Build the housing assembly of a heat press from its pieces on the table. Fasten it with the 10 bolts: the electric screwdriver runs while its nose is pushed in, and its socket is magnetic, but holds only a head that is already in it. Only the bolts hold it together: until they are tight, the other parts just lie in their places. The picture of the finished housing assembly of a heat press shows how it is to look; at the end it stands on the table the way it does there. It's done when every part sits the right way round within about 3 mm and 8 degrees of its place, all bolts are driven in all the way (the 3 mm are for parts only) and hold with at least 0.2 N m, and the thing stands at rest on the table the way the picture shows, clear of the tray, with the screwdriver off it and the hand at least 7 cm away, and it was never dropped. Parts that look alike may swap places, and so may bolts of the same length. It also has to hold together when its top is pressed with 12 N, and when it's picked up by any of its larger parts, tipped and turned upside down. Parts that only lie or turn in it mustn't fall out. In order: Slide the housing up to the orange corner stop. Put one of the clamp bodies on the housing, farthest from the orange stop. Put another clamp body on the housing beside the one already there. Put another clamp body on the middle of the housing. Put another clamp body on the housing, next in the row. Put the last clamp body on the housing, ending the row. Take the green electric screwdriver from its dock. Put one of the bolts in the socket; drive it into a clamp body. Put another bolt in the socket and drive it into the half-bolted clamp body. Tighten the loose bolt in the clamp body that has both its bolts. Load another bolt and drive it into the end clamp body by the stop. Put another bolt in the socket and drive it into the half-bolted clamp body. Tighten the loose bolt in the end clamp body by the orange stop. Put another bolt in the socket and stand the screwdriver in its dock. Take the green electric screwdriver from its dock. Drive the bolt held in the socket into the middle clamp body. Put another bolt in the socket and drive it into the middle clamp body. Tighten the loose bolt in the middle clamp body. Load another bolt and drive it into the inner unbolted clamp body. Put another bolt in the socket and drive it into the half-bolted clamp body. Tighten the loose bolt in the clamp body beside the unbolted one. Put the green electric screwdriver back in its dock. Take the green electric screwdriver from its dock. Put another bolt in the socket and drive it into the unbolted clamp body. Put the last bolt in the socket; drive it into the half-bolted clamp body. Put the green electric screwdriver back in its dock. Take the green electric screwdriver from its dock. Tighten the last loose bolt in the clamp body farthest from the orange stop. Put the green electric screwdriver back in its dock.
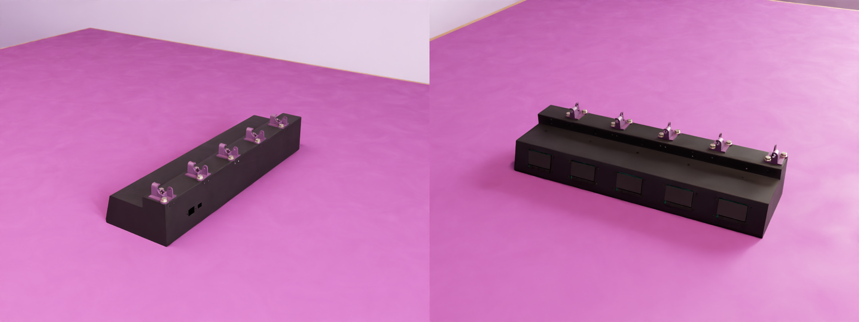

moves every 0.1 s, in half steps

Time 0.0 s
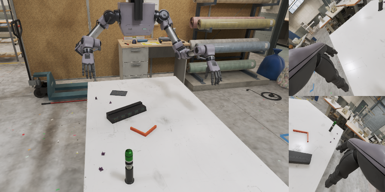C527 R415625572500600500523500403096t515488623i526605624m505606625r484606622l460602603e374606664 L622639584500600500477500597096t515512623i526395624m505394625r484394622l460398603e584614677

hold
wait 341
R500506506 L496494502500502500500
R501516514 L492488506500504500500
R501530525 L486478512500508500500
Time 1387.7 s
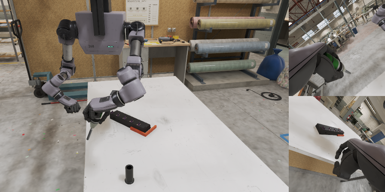C527 R389682534510599494600490500000t515536608i522557610m505543574r489540566l473537559e360632613 L451620425463593503593537503029t515479624i522435625m505436625r488457556l472460551e488596501

R531514552499466499500 L474476498496518510500
R528510544499468499500 L474478498498516509500
R520508534500474500500 L480482498496514507500
R514508523500484500500 L490488499499508504500
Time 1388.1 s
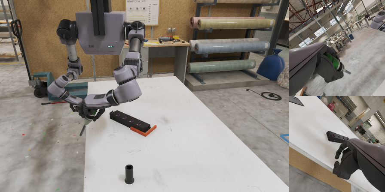C527 R395684543512599494597490521000t515536608i522557610m505543574r489540566l473537559e373633616 L446616425457590505590543492029t515479624i522435625m505436625r488457556l472460551e487588497

R506506514500492500500 L497492500500504503500
hold
hold
hold
hold
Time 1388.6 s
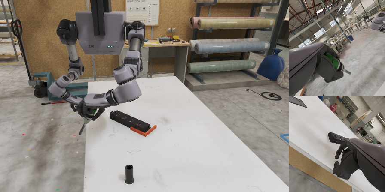C527 R395684544512599495597490523000t515536608i522557610m505543574r489540566l473537559e375633616 L446616425457590506590544491029t515479624i522435625m505436625r488457556l472460551e487587496

hold
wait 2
B497502502
Lt504468490 B491505507
L501500501 B484509512
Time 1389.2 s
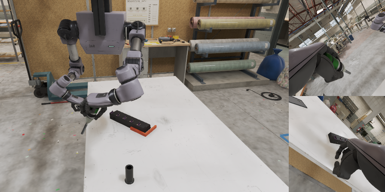C527 R397684545512599495596490525000t515536608i522557610m505543574r489540566l473537559e375633617 L449615427457590505590544492029t515479624i522435625m505436625r488457556l472460551e488587498

B477512517
B471515521
Lm500518491 B464518525
B459521529
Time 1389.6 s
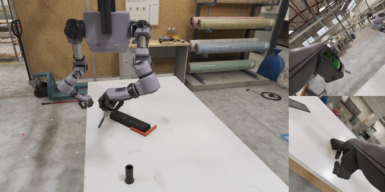C527 R407684556512599496595490531000t515536608i522557610m505543574r489540566l473537559e380633625 L466616442456590502590544498029t515479624i522435625m505436625r488457556l472460551e500587514

B453524534
B449525537
B446527539
B443528541
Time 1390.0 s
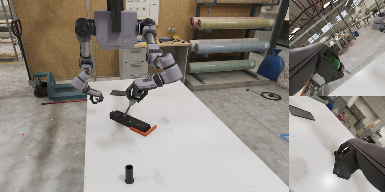C527 R422684576512599497590490542000t515536608i522557610m505543574r489540566l473537559e387633641 L494616469456590497590544509029t515479624i522435625m505436625r488457556l472460551e518587543

B439530544
B438531545
B437531546
B435531547
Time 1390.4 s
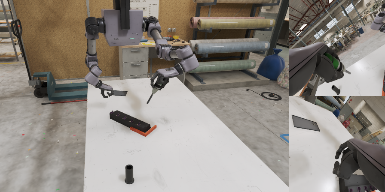C527 R437684602513599499584490554000t515536608i522557610m505543574r489540566l473537559e393633661 L523616506457590491588544521029t515479624i522435625m505436625r488457556l472460551e537587582

B436531546
B436532546
B438531544
B440529543
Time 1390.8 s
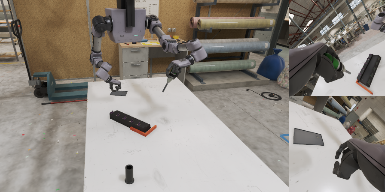C527 R448684630513599501576490565000t515536608i522557610m505543574r489540566l473537559e397633682 L547616547459590486584544533029t515479624i522435625m505436625r488457556l472460551e550587624

L499498499 B444527540
B447527539
B451525536
B456522532
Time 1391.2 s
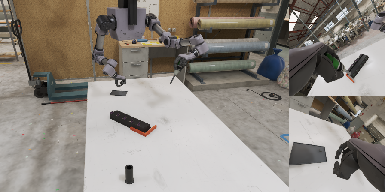C527 R455684654513599502568490573000t515536608i522557610m505543574r489540566l473537559e398633700 L562616582461590481580544542029t515479624i522435625m505436625r488457556l472460551e556587660

B462519528
B468517523
B474514519
B480511515
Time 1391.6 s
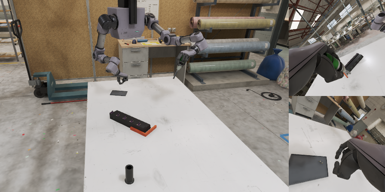C527 R457684668512599503563490577000t515536608i522557610m505543574r489540566l473537559e397633712 L569616604462590478577544547029t515479624i522435625m505436625r488457556l472460551e558587683

B486507510
B493504505
hold
hold
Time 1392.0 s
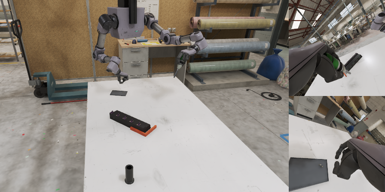C527 R457684670512599503562490578000t515536608i522557610m505543574r489540566l473537559e397633715 L570616608462590478576544548029t515479624i522435625m505436625r488457556l472460551e558587689

hold
hold
hold
hold
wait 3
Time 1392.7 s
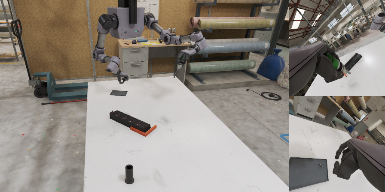C527 R457684670512599503562490578000t515536608i522557610m505543574r489540566l473537559e397633715 L570616608462590478576544548029t515479624i522435625m505436625r488457556l472460551e559587689

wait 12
R500502500
R500510500
R500522503
R502540507
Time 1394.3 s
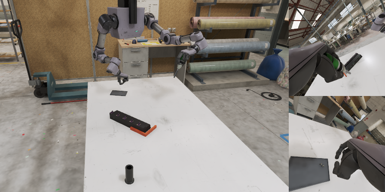C527 R457688671512599503562490578000t515536608i522557610m505543574r489540566l473537559e397633715 L570616608462590478576544548029t515479624i522435625m505436625r488457556l472460551e559587689

R502556510500502500500
R503566511
R505562510
R503546508
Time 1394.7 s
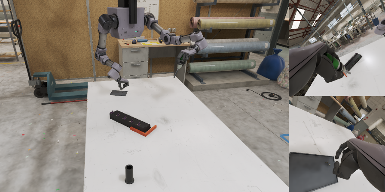C527 R458701673512599504562489577000t515536608i522557610m505543574r489540566l473537559e401633717 L570616608462590478576544548029t515479624i522435625m505436625r488457556l472460551e558587689

R503526506
R501514501
hold
R500500500
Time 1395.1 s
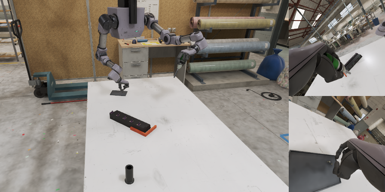C527 R458704674512599503562490577000t515536608i522557610m505543574r489540566l473537559e402634717 L570616608462590478576544548029t515479624i522435625m505436625r488457556l472460551e558587689

hold
hold
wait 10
R497502500
R492506503
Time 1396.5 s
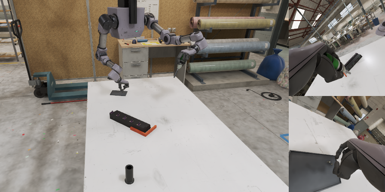C527 R458704674512599503562490577000t515536608i522557610m505543574r489540566l473537559e402634717 L570616608462590478576544548029t515479624i522435625m505436625r488457556l472460551e559587689

R489514506
R488522508
R489522506
R493518505
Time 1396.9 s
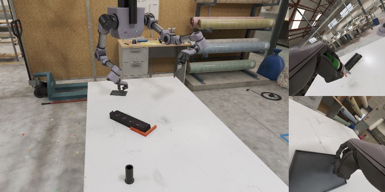C527 R455708675512599503562490577000t515536608i522557610m505543574r489540566l473537559e400633717 L570616608462590478576544548029t515479624i522435625m505436625r488457556l472460551e559587689

R497514503
R500508500
hold
R501500499
